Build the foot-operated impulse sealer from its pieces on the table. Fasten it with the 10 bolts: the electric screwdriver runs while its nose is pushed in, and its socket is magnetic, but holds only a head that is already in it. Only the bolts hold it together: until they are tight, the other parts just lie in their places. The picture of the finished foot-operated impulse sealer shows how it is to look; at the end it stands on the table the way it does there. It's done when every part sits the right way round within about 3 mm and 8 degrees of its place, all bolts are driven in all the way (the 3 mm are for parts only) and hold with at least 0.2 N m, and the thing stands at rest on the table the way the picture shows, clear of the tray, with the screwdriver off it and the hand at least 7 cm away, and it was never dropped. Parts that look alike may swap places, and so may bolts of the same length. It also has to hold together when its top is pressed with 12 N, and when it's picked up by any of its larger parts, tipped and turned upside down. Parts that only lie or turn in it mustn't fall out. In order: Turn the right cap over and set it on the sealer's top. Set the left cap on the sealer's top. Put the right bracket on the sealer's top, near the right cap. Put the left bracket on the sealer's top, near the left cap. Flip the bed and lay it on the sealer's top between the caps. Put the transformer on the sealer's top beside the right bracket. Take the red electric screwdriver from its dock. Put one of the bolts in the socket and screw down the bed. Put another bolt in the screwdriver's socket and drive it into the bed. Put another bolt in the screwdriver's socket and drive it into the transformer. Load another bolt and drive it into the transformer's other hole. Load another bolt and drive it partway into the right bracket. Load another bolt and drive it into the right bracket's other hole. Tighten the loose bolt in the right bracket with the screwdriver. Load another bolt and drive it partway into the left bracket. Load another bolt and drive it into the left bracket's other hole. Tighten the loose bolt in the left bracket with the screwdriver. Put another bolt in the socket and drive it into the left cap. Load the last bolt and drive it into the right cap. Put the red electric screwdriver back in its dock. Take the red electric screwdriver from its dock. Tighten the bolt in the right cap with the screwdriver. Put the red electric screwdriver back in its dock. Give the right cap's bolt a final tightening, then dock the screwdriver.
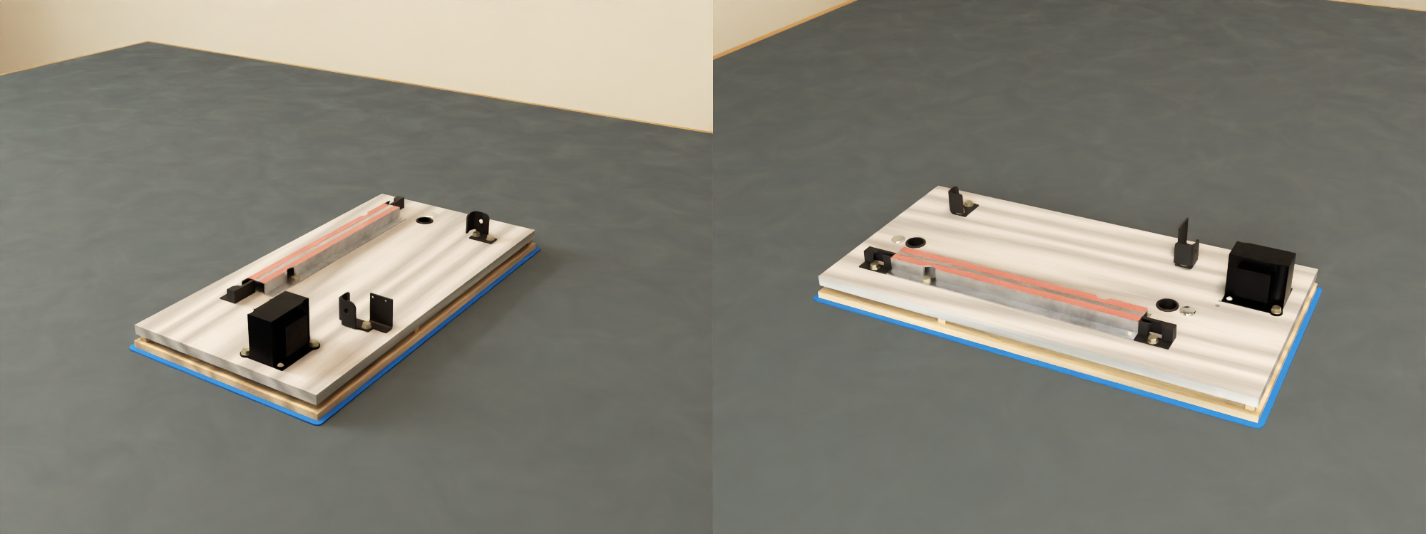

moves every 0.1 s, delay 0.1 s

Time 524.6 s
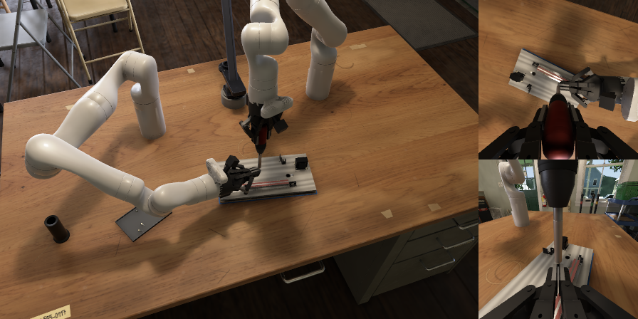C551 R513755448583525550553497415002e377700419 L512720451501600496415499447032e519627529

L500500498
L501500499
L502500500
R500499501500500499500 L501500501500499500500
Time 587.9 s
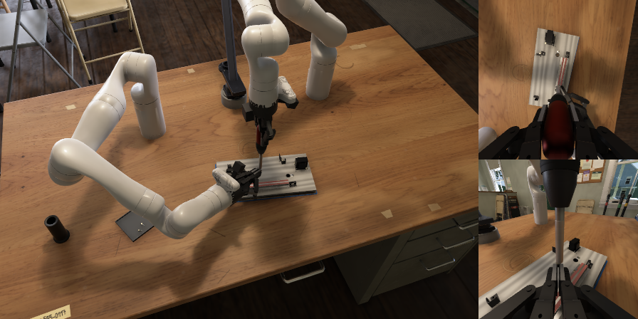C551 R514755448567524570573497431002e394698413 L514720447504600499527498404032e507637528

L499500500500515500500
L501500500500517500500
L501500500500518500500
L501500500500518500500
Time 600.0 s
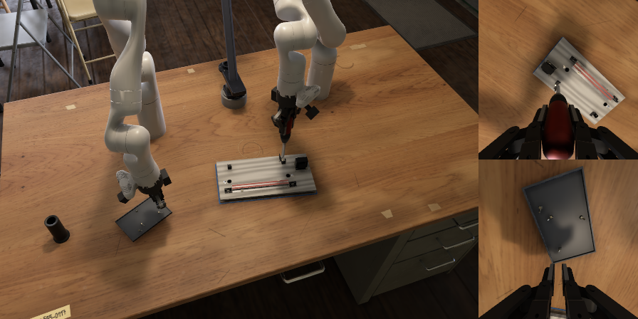C551 R439763426505599509456494590011e436617461 L532732471502600496432499427032e525618544

R492508501496517505500
R494508500496515504500
R496507501497512504500
R498505500498509503500
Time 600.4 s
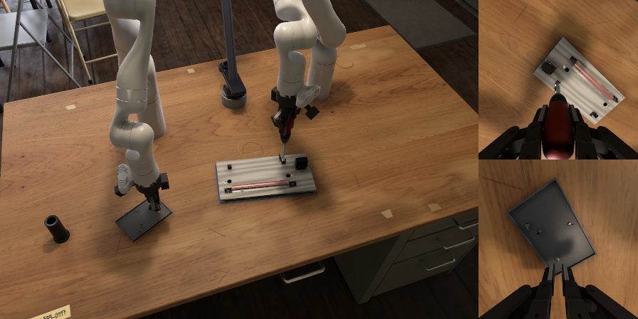C551 R436767426500600503480497598011e441617462 L532732471502600496432499427032e525618544

R499503500499505501500
hold
hold
hold
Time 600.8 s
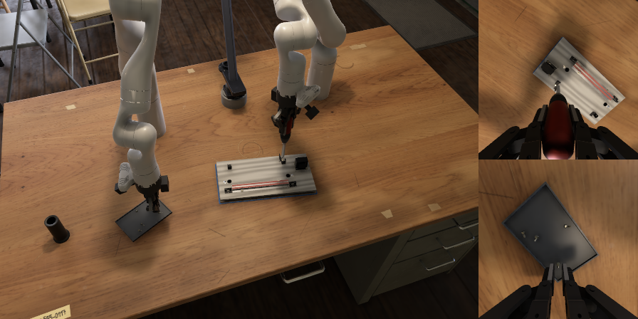C551 R435768426498600501489498599011e443618461 L532732471502600496432499427032e525618544

hold
hold
hold
hold
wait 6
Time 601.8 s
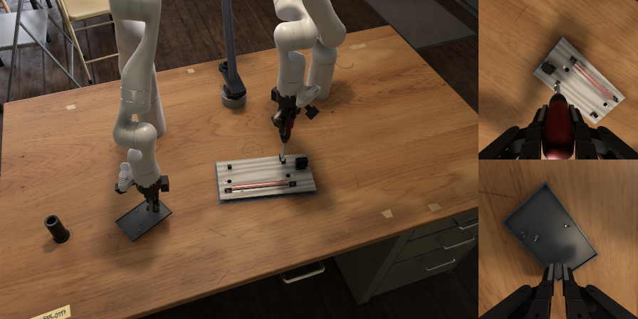C551 R435768426498600502488498599011e443618461 L532732471502600496432499427032e525618544

hold
hold
hold
hold
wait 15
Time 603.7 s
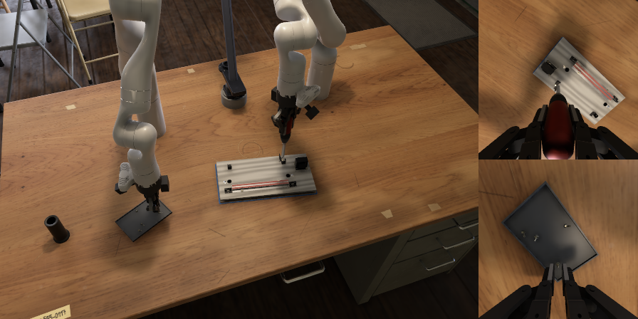C551 R435768426498600502488498599011e443618461 L532732471502600496432499427032e525618544

hold
hold
hold
hold
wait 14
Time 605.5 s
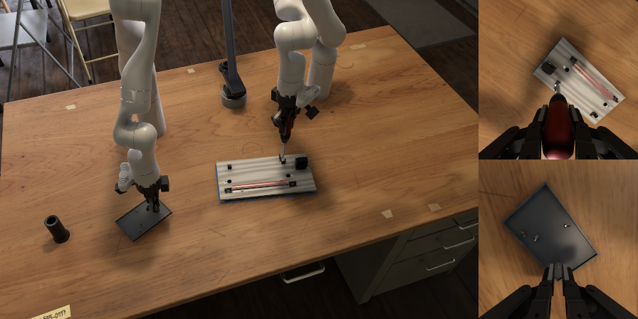C551 R435768426498600502488498599011e443618461 L532732471502600496432499427032e525618544

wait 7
R500501500
R500502500 L501503500
R500504501 L502507499
R500507501 L502510499
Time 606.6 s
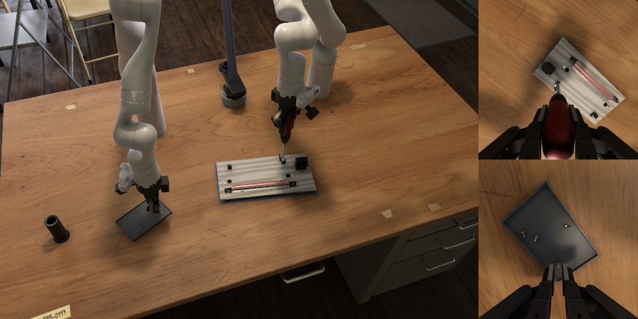C551 R435769426498600501488498599011e443618461 L533733471502600496432499427032e525618543

R500509500 L501511499
R500509499500501500500 L501509499
R501508499 L502505499
R501506500 L502502499
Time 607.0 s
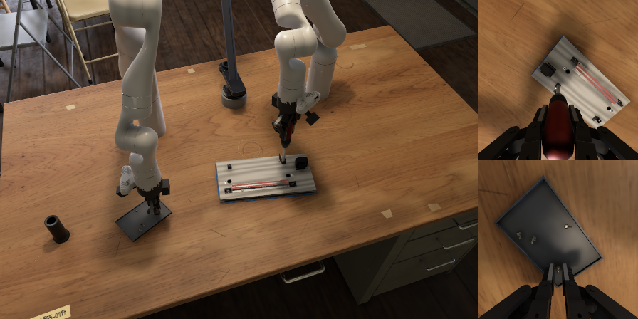C551 R435772426498600502489498599011e443620458 L533737470502600496432499427032e523620541

R500503500 L500502500
R499501500 L500501500
R500501500 L500500501
R500501500 L500500501
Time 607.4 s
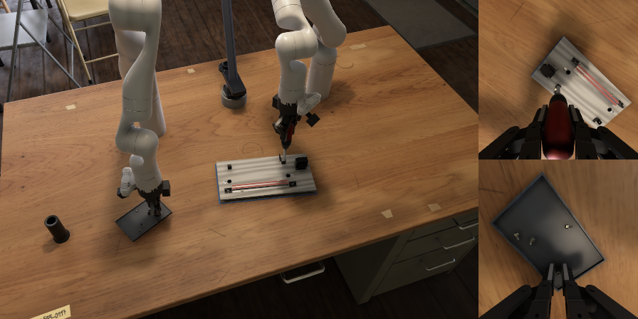C551 R435774426498600502489498599011e443621457 L534738470502600496432499427032e523620540

R500500500500500500489 L499499501
L498499500
L499499499
L500499498
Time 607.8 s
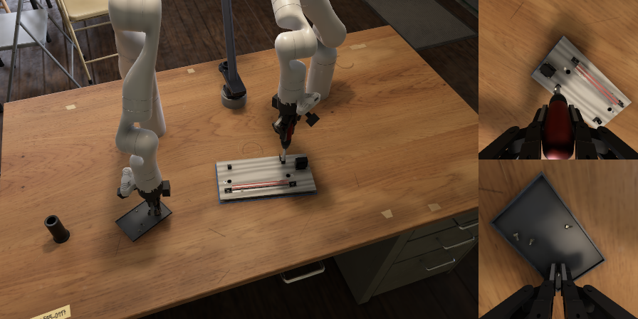C551 R435774426498600502489498599006e443621456 L533738471502600496432499427032e523620541

L502499498
L501499500
L501499502
L499499502
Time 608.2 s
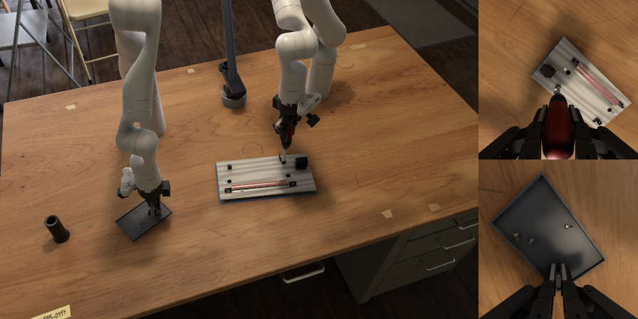C551 R435774426498600502489498599006e443621456 L534739470502600496432499427032e523620540

hold
L499500499
hold
L500500499
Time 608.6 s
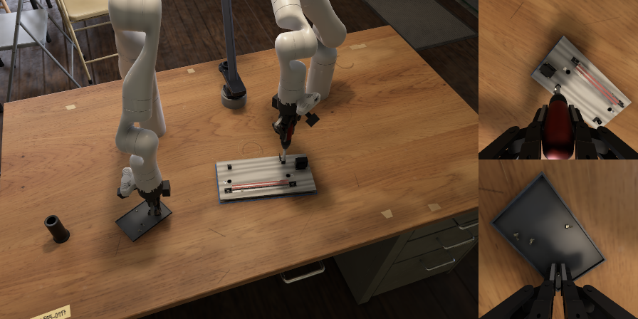C551 R435774426498600502489498599006e443621456 L533739470502600496432499427032e523620540

L500500500
hold
L500500500
hold
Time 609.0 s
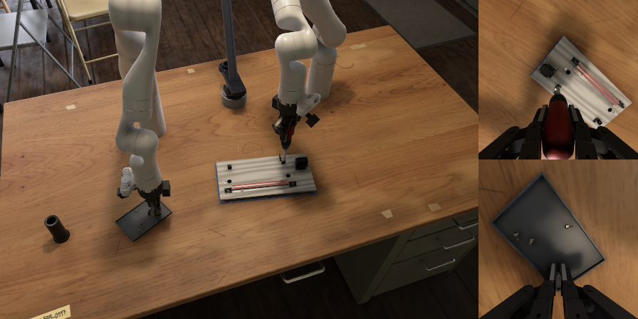C551 R435774426498600502489498599006e443621456 L533739470502600496432499427032e523620540

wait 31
R499499500 L501500500
R498499500 L501500499
R497499501 L501500500
R497500502 L501500501
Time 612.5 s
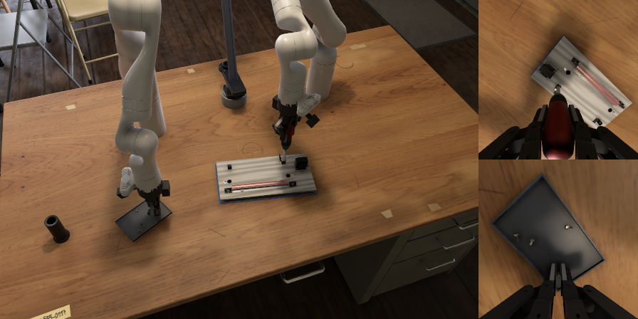C551 R435774426498600502489498599006e443621457 L534739470502600496432499427032e523620540

R497500502 L500500502
L498500501
R498501500
L499500498
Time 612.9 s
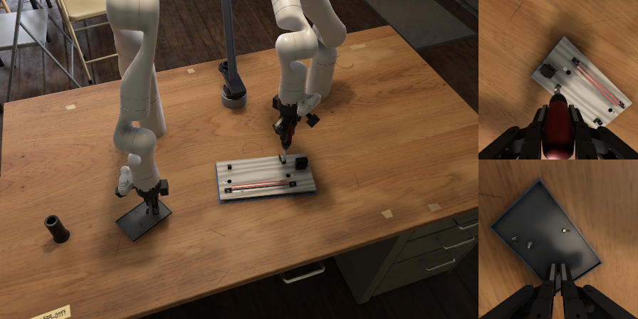C551 R434774427498600502489498599006e442621457 L534739471502600496432499427032e523620540

L500500498500500500500
R500500500500500500514 L502500498
R500500500500500500505 L502500500
L502500501e498501503
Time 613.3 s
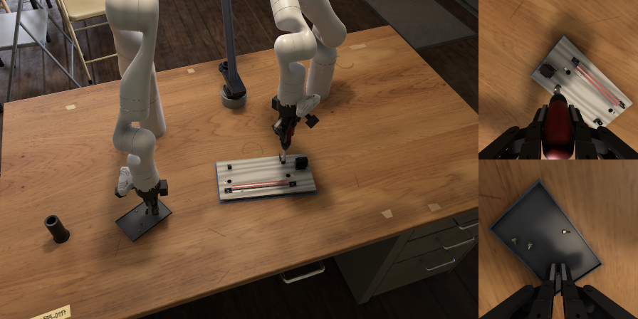C551 R433774427498600502489498599010e442621456 L533739470502600497432499427032e522620539

R501498500 L500500501
R501496500 L499500501
R503494500 L498500500
R505494501
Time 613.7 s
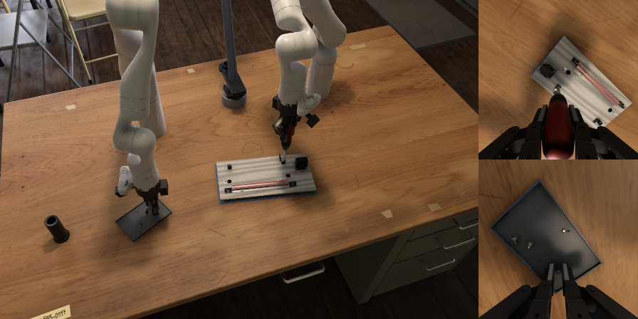C551 R434773427498600502489498599011e442620457 L534739471502600496432499427032e522620540

R508494501 L500501499
R508495501
R507497500500500501503 L500503500
R505499500500500501503 L500505500
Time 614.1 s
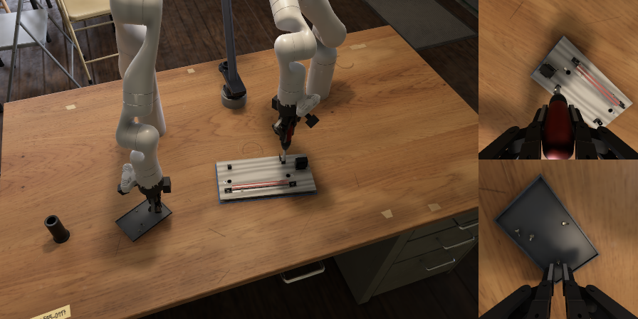C551 R436771427498600502489498599011e444619460 L533739470502600497432499427032e522621540

R503500500500500500496 L500505501
L500505500
hold
hold
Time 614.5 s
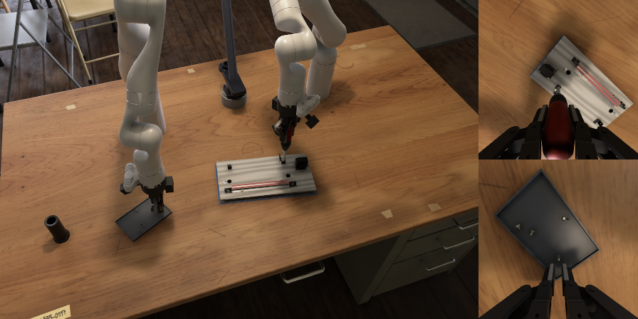C551 R438770427497600502489498599008e445619461 L533740470502600496432499427032e521621539

L500504500
hold
L501505500
L501505501
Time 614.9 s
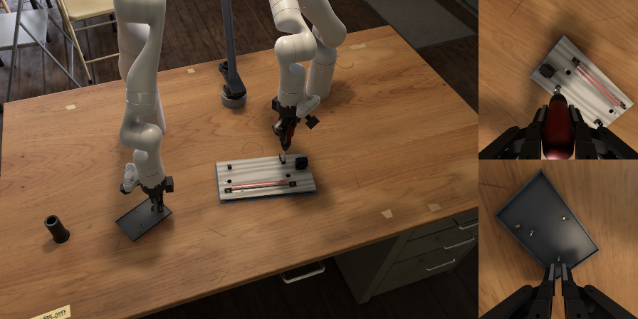C551 R438770427497600502489498599008e445619461 L533740470502600497432499427032e521621539

L500505501
hold
hold
L500504500
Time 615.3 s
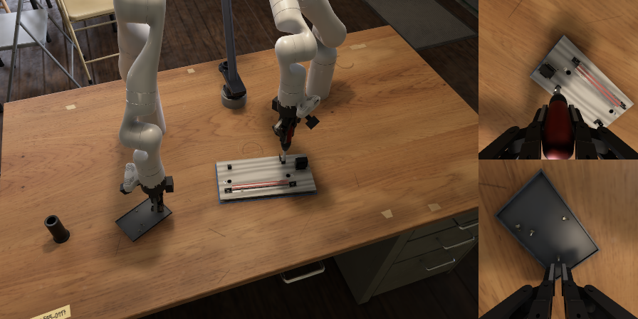C551 R438770427497600502489498599008e445619461 L533741470502600497432499427032e521621539

hold
hold
L500505500
hold
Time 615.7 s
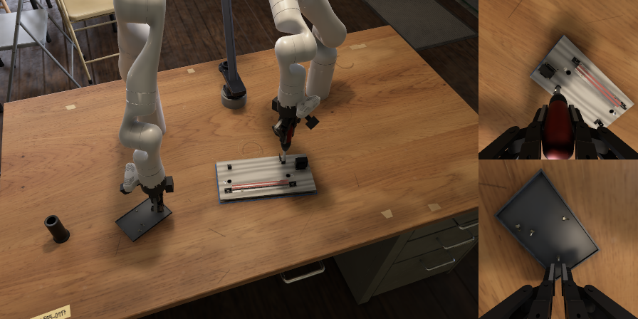C551 R438770427497600502489498599008e445619461 L533741470502600497432499427032e521621539

hold
hold
hold
hold
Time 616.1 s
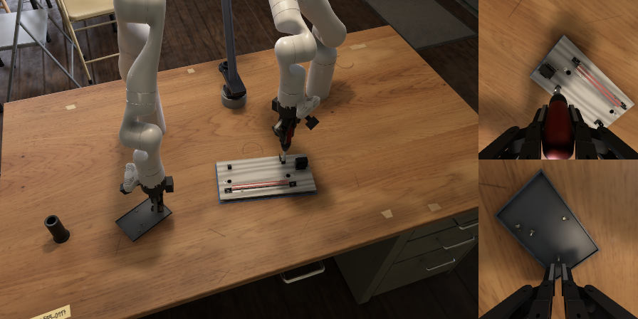C551 R438770427497600502489498599008e445619461 L533741470502600497432499427032e521621539

hold
hold
L500505500
hold
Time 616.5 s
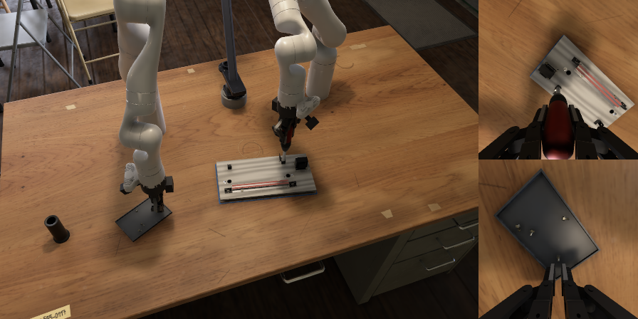C551 R438770427497600502489498599008e445619461 L533741470502600497432499427032e521621539

hold
hold
L500505501
hold
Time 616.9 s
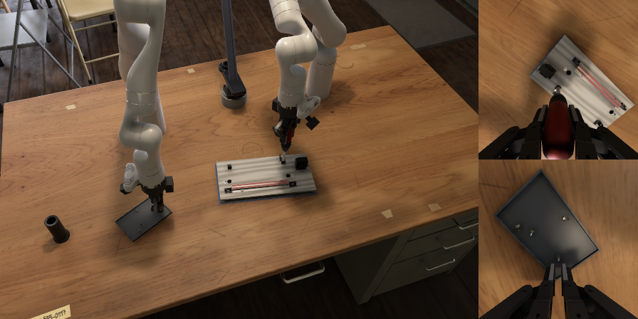C551 R438770427497600502489498599008e445619461 L534741470502600497433499426032e521621539

hold
hold
hold
hold
